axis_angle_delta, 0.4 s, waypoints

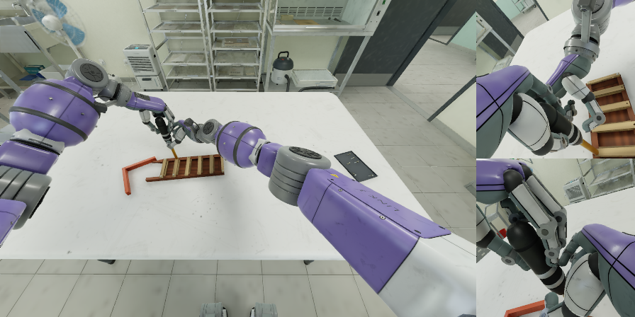R 604 268 896, -21 85 -48, 97 24 0, 27, tips 17 18 107, 17 75 108, 6 44 72, -10 41 64. L 605 262 946, 2 -4 -100, -48 87 -4, 22, tips 13 -25 124, 24 -62 125, 6 -62 126, -10 -43 56. Base. Head 0 50. Camera 164 0 1308, 64 0 -77, 0 -100 0

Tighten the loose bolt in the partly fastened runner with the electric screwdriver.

right position: 0.6 -3.3 0.0; gripper: 2.9; thumb: -0.1 -0.2 0.0; index: 0.0 0.2 0.0; middle: 0.0 0.0 0.2; ring: 0.0 0.0 0.2
left position: 0.0 0.0 0.0; gripper: 0.7; thumb: 0.3 -2.2 -0.6; index: -0.2 0.9 -0.3; middle: 0.0 1.2 -0.5; ring: 0.0 0.0 0.0
